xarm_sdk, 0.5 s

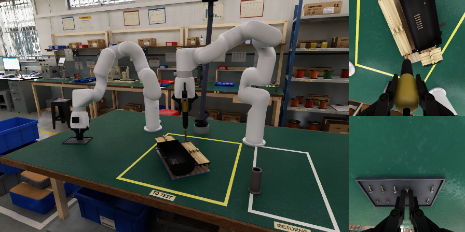R 392 -658 31, 25 8 -97, -30 96 0, 8. L 293 -10 248, 0 2 -100, 34 -94 -2, 35. Camera 1280 342 530, -88 -37 -30, -38 92 -2
right.set_servo_cartesian([392.4, -657.6, 31.0, 179.9, 15.1, -162.8])
right.set_gripper_position(76)
left.set_servo_cartesian([292.9, -9.9, 247.5, -179.1, -0.2, 19.7])
left.set_gripper_position(331)

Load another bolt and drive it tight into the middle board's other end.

right.set_servo_cartesian([392.4, -656.6, 30.0, 179.9, 15.1, -162.8])
right.set_gripper_position(29)
left.set_servo_cartesian([292.9, -9.9, 246.5, -179.2, -0.2, 19.7])
left.set_gripper_position(0)
